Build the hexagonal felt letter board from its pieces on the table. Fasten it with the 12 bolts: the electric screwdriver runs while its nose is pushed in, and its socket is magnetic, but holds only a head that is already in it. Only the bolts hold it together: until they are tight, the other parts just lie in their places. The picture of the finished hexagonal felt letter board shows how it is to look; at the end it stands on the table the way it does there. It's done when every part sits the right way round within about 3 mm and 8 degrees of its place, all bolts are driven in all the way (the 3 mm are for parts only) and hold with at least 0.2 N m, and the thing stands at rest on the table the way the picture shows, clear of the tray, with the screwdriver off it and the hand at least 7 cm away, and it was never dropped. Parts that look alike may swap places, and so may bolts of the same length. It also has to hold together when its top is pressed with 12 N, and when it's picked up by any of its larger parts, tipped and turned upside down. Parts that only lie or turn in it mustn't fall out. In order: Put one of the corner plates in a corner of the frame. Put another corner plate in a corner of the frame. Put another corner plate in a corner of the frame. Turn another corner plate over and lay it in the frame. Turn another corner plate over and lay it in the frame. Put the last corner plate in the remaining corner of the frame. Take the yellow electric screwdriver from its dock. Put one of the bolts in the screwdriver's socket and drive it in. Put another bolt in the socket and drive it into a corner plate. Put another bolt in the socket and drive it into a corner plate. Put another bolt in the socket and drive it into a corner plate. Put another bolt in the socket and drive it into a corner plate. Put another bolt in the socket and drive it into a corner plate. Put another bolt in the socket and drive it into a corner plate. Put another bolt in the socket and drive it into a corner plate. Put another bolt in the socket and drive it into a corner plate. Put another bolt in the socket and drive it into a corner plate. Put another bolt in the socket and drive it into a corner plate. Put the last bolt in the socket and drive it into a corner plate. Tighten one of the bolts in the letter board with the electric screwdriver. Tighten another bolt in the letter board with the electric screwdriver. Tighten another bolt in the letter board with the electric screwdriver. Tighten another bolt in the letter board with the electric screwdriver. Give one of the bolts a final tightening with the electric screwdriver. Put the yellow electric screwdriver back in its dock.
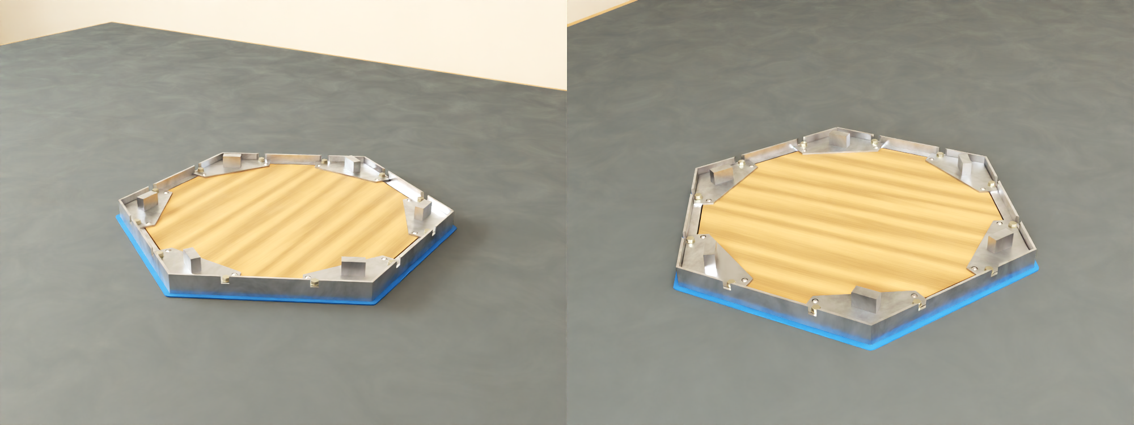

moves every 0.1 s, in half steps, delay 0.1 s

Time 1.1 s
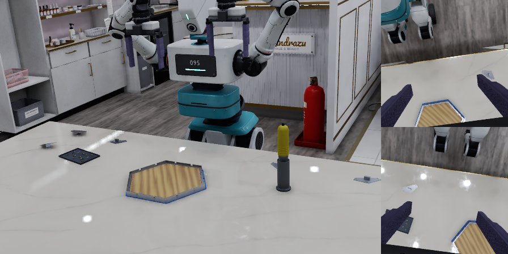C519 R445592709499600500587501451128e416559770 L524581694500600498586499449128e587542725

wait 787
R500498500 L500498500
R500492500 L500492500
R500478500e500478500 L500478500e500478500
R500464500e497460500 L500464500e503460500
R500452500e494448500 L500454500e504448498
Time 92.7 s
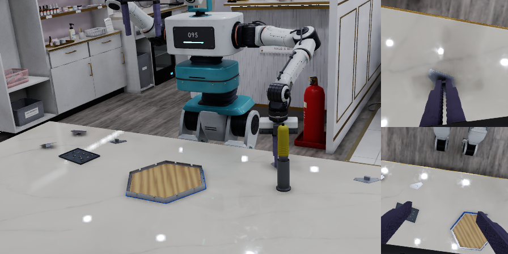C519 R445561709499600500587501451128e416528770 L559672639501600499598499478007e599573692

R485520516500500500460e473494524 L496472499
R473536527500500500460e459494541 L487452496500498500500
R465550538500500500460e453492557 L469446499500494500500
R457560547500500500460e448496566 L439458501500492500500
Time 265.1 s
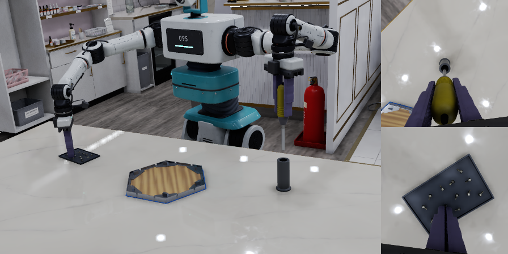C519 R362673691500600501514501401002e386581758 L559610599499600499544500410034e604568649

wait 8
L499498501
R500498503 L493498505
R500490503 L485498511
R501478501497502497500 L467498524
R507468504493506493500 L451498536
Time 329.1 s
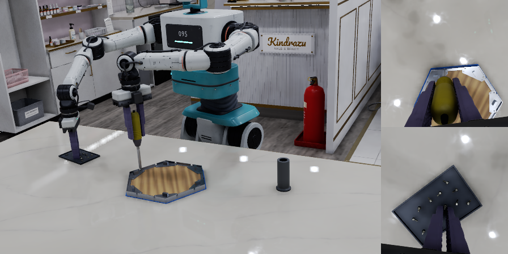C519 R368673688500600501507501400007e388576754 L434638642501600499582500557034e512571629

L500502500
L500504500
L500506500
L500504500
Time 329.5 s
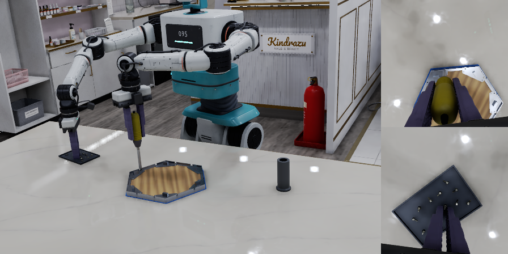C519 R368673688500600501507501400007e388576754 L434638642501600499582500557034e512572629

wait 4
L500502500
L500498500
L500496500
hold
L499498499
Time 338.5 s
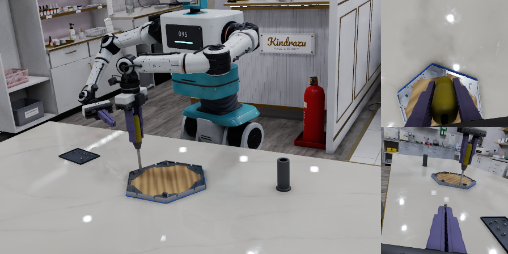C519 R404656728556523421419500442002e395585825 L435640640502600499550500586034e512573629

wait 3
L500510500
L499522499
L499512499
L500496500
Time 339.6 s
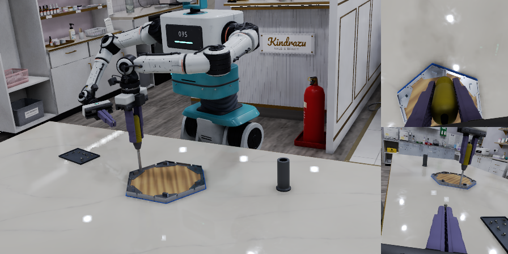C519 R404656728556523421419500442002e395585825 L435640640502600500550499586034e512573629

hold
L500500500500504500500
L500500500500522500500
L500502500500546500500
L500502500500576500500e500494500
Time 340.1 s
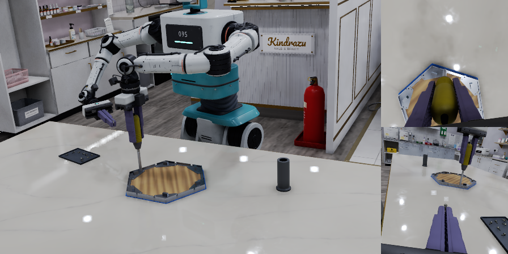C519 R404656728556523421419500442002e395584825 L434640640502600500556499583034e512573629

L500502500500598500500
L501502501500606500500
L501502501499608501500e501496499
L501502501500608500500
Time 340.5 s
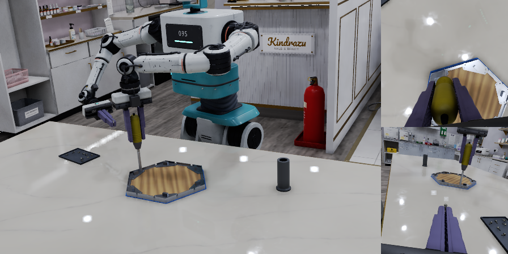C519 R404656728556523421419500442002e395584825 L434640643501600499596499529034e512573629

L501500499500608500500
L501500499500608500500e501496499
L501500499500608500500
L501500499500608500500
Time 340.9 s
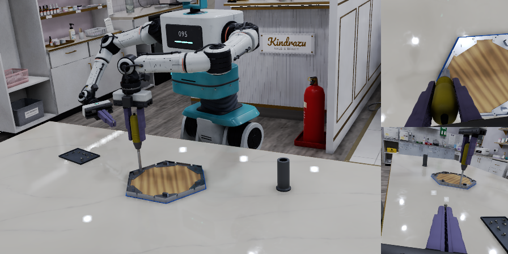C519 R404656728556523421419500442002e395585825 L437640646500600498587500450034e513572628

L501500499500608500500e500496500
L501500499500608500500
L501500499500608500500
L500500500500608500500e499496501
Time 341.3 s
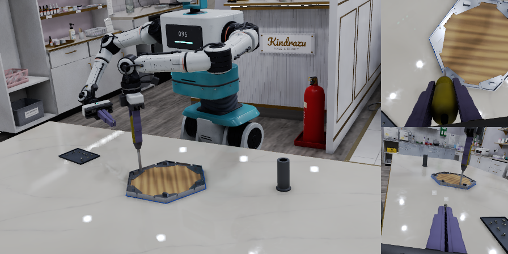C519 R404656728556523421419500442002e395584825 L440640646498600499522500403034e513572628

Re499498499 L499500499499608499500
L499500499500608500500e497494500
L499500499500608500500
L500500500499608501500
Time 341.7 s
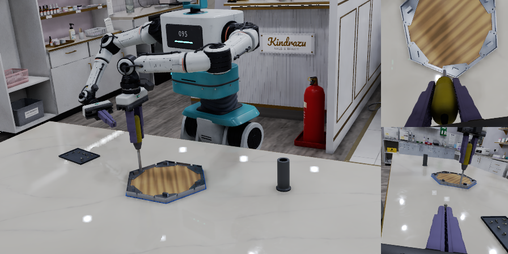C519 R404656728556523421419500442002e395585825 L442640643499600501444500417034e513571628

L500500500499608501500
L499500499500608500500e499494501
Re501500499 L497500500500608500500
L499500501499608501500
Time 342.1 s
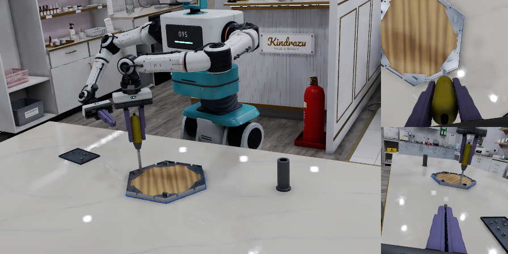C519 R404656728556523421419500442002e395584824 L442640640499600502401500484034e513571629

L499500501499610501500e500496500
L499500501500610500500
L499500501500608500500
L499500501500608500500
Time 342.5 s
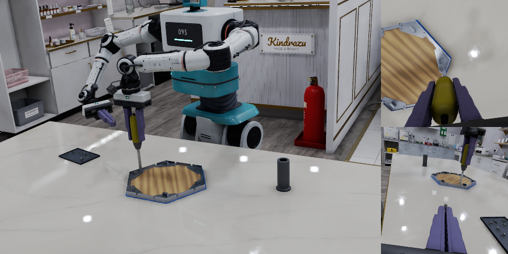C519 R404656728556523421419500442002e395584824 L440640638501600501422500562034e512570629

L500500500501604501500
L500500500501586501500e501496499
L499500501500562500500
L499500501500532500500
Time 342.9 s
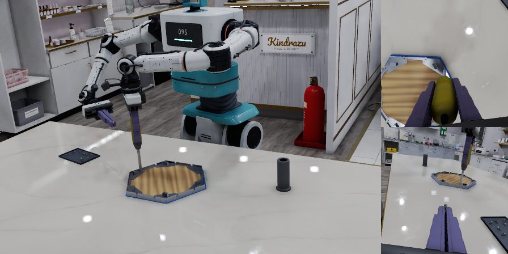C519 R404656728556523421419500442002e395584824 L437640638501600501485500599034e512570629

hold
hold
hold
hold
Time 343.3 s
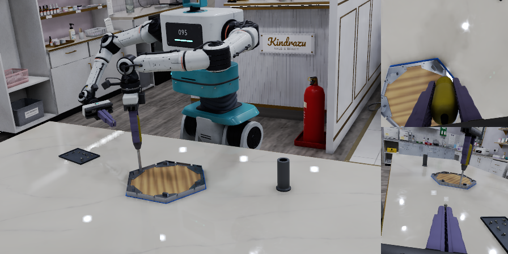C519 R404656728556523421419500442002e395584824 L436640638502600500499500600034e512570629

L500504500
L500514500
L500518500
L500506500
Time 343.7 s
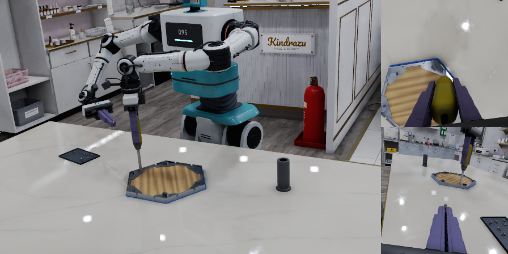C519 R404656728556523421419500442002e395584824 L436641639502600500499500600034e512570629

L500494500
hold
L500500500
L500500500500502500500
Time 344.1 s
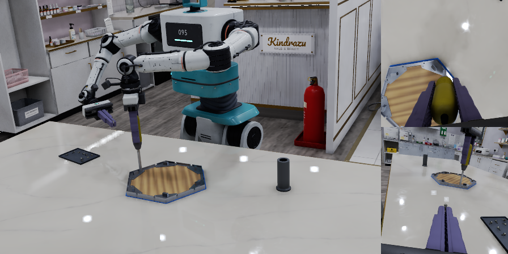C519 R404656728556523421419500442002e395584824 L436641638502600500499500600034e512570629

hold
hold
hold
L500502500500488500500
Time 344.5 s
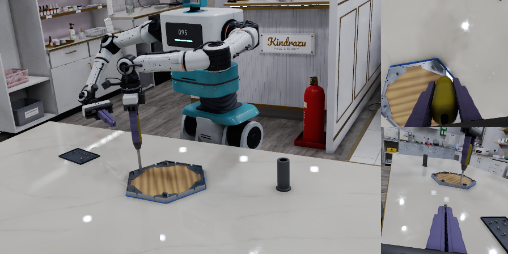C519 R404656728556523421419500442002e395584824 L436640639502600500500500600034e512570629

L500502500500468500500
L500502500500442500500
L500502500500414500500
L501502499500398500500e501500499
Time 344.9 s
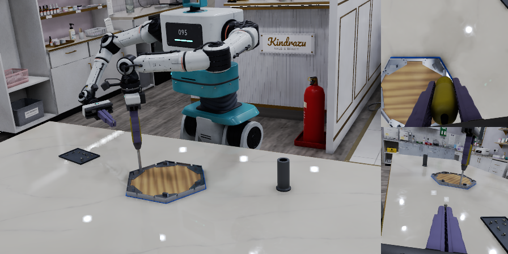C519 R404656728556523421419500442002e395584824 L437640638502600501476500597034e512571629

L501502499500392500500
L501502499500392500500
L501502499500392500500e501500501
L500502500500392500500
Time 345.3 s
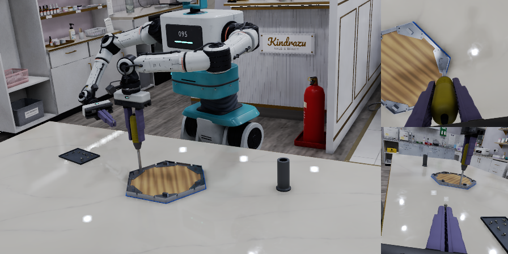C519 R404656728556523421419500442002e395585825 L440640638500600501414500551034e512571629

L500502500500392500500
L500502500500392500500e500504500
L500502500500392500500
L500500500500392500500
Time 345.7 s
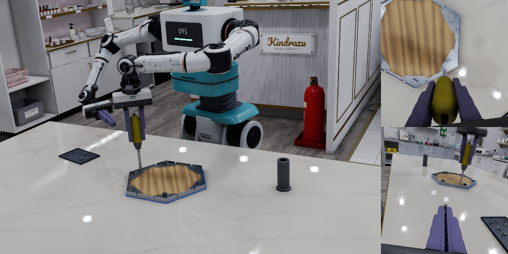C519 R404656728556523421419500442002e395584824 L443641641499600501404500471034e513572629

L500502500500392500500e501502499
L500502500500390500500
L500500500500390500500
L500500500500392500500
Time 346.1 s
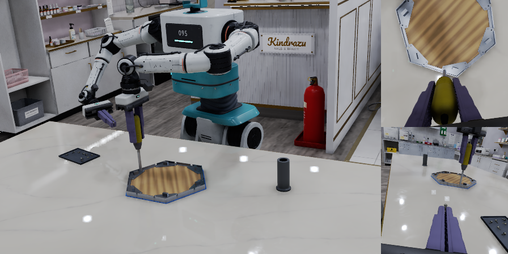C519 R404656728556523421418500442002e395584825 L442641644499600500456500410034e513573629

L500502500500392500500e503500500
L500502500500392500500
L500502500500392500500
L500502500500392500500
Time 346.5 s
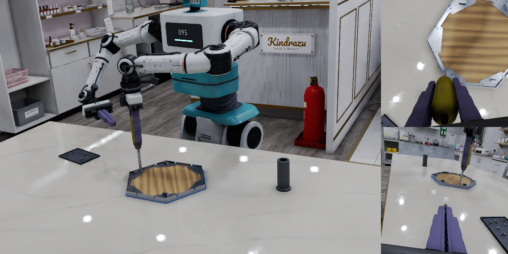C519 R404656728556523421419500442002e395584824 L440640646499600499536500407034e513573629

L499502501500392500500e499502501
L499500501500392500500
L499502501500392500500
L500502500500392500500e500504500
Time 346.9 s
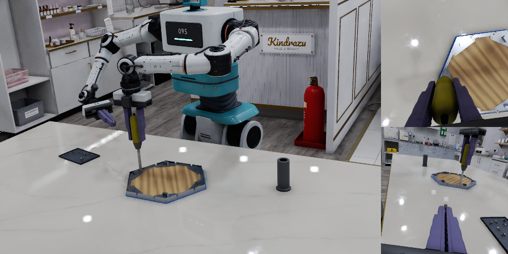C519 R404656728556523421419500442002e395583824 L436640646500600498593499463034e513574629

L500502500500392500500
L500500500500392500500
L499502499500390500500e499504501
L499502499500402500500
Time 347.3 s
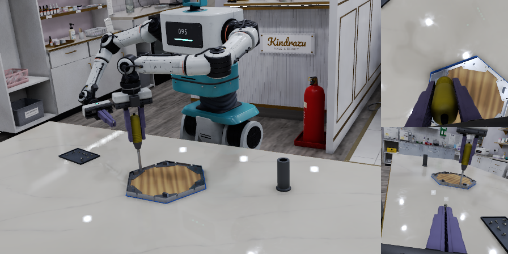C519 R404656728556523421419500442002e395584824 L434640643501600499591500542034e513576629

L500502500500424500500
L500502500500450500500
L500500500500476500500
hold
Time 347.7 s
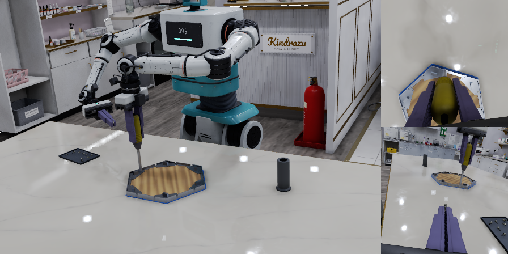C519 R404656728556523421419500442002e395584824 L435640640502600500552500586034e512576629

hold
hold
L500502500500502500500
L500502500500518500500
L500500500500540500500
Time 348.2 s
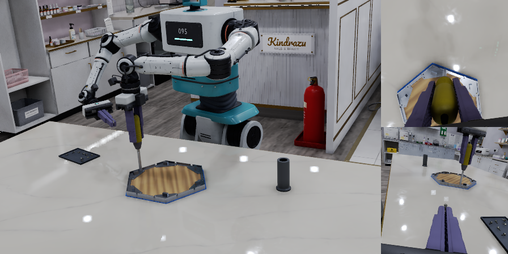C519 R404656728556523421419500442002e395584824 L435640640502600500550500587034e512576629

L500500500500568500500
L500500500500592500500
L500500500500604500500e501492499
L500502500500608500500
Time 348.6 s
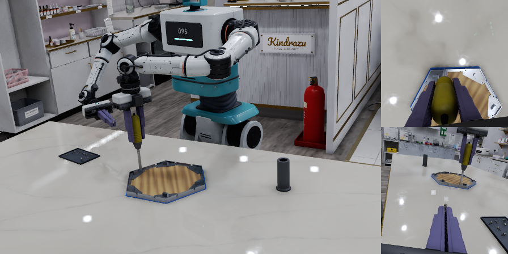C519 R404656728556523421419500442002e395584824 L434640642501600499584499554034e512576629

L500502500500608500500
L500502500500608500500e501492499
L501502499500608500500
L501502499500608500500
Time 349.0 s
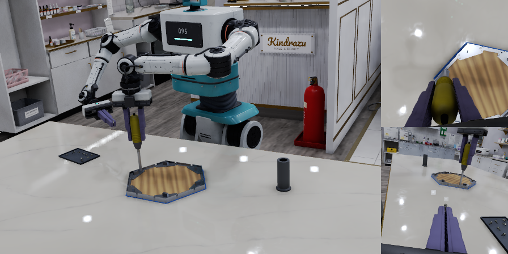C519 R404656728556523421419500442002e395584824 L436640645500600498597499475034e512575629

L501502499500608500500
L501502499500608500500e501492499
L500502500500608500500
L499500499500608500500
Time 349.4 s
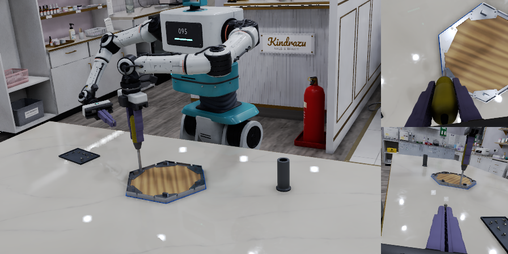C519 R404656728556523421419500442002e395584824 L439640646499600499548500412034e513573629

L499500499500610500500
L500500500499610501500e501492499
L500500500499608501500
L500500497500608500500
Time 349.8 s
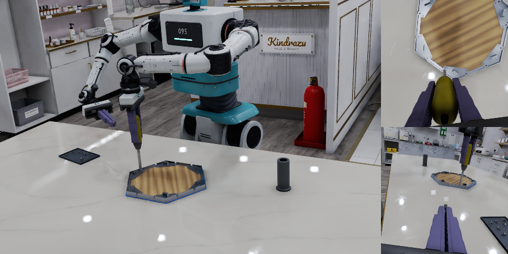C519 R404656728556523421419500442002e395583824 L442640644499600500468500405034e513572629

L500500497500608500500
L499500499499608501500e501492499
L499500499499608501500
L499500499500608500500
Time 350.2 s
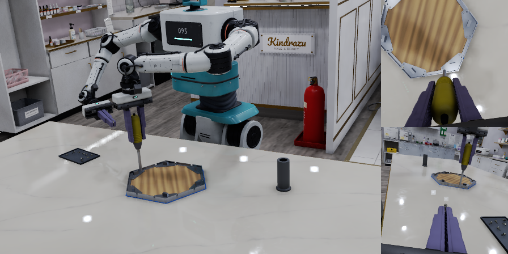C519 R404656728556523421419500442002e395583824 L443640641499600501409500459034e513572629

L499500499500608500500
L500502500499608501500e500494500
L500502500499608501500
L499502501500608500500
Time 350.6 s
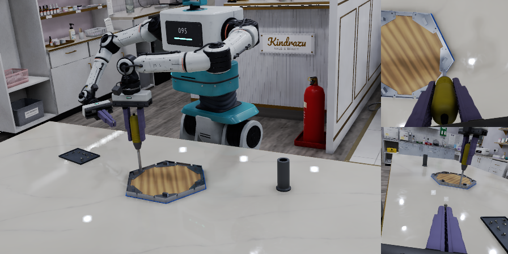C519 R404656728556523421419500442002e395583823 L441640638500600502408500539034e512571629

L497500500500610500500
L499500501500608500500
L500500500500592500500e501494499
L501500501500570500500
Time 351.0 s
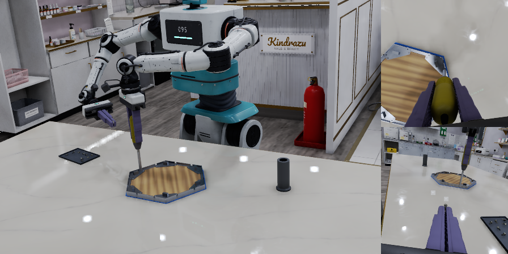C519 R404656728556523421419500442002e394583823 L437640638502600501466500594034e512571629

L501500501500542500500
hold
hold
hold
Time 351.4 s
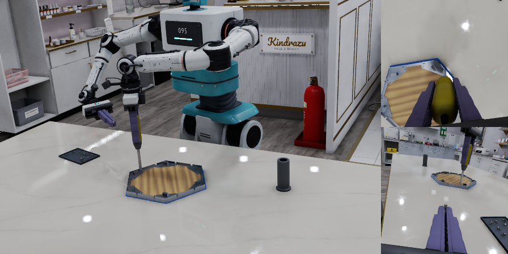C519 R404656728556523421419500442002e395583823 L436640639501600500500500600034e512570629

hold
L500500500500498500500
L500500500500480500500
L500500500500456500500
L500500500500428500500
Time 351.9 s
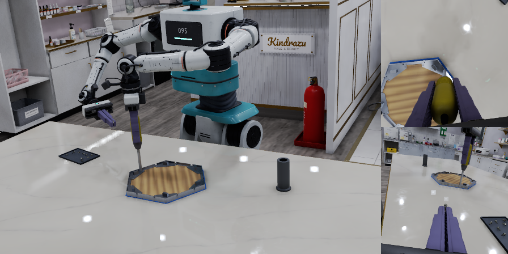C519 R404656728556523421419500442002e395583823 L436640638501600500488500599034e512570629

L499500499500404500500e500498500
L499500499500394500500
L500500500500392500500
L500500500500392500500e503502500
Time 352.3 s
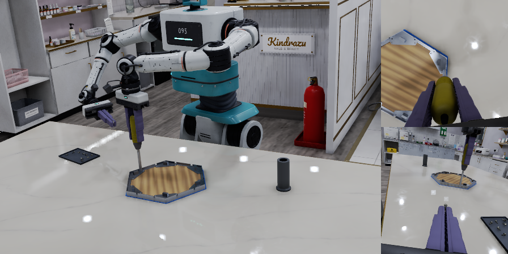C519 R404656728556523421419500442002e395583824 L439640638501600501426500567034e512570629

L500500500500392500500
L500502500500392500500
L500502500500392500500e501502499
L501502499500392500500
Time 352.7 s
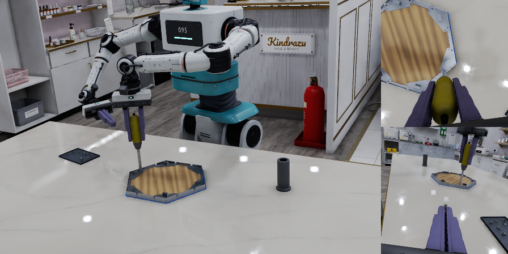C519 R404656728556523421419500442002e395583823 L442640640500600501400500492034e512571629

L501500499500390500500
L501502499500390500500
L501502501500392500500e503500500
L500502500500392500500
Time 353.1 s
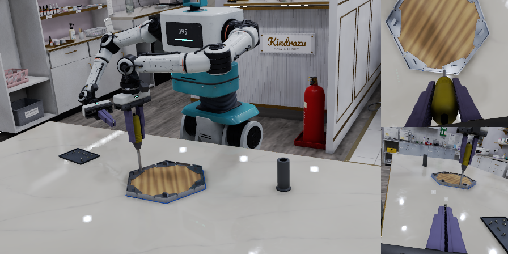C519 R404656728556523421419500442002e395584824 L443640643499600501439500421034e513572629

L500502500500392500500
L500502500500392500500
L500502500500392500500e501502499
L500502500500392500500
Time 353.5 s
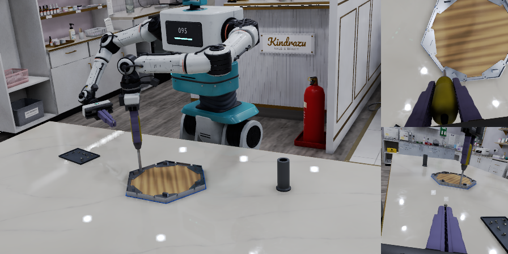C519 R404656728556523421419500442002e395583823 L440640646499600499516500401034e513573629

L500500500500392500500
L500500500500392500500
L500500500500392500500e499502501
L500500500500390500500
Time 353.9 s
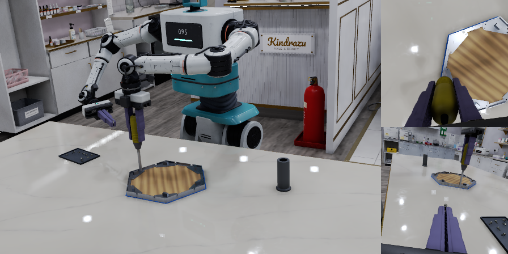C519 R404656728556523421419500442002e395584824 L437640646500600499583500444034e513574629

L500500500500390500500
L500500500499392499500e499504501
L500500500499392499500
L500500500500392500500
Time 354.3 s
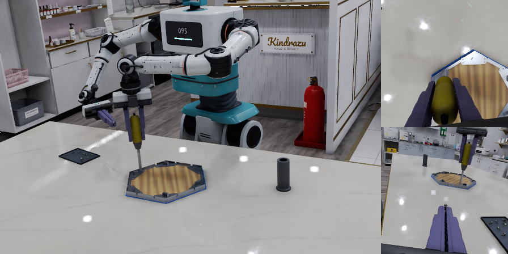C519 R404656728556523421419500442002e395583824 L435640644501600499597500523034e513575629

L500500500500394500500e499504501
L500500500500412500500
L500500500500436500500
L500500500500464500500
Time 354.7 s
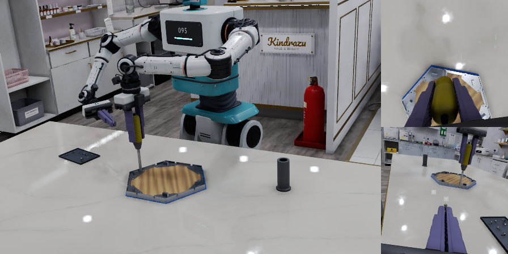C519 R404656728556523421419500442002e395583823 L435640641501600499558500581034e513576629

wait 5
L500498500
L500496500
L500494500
L499490501
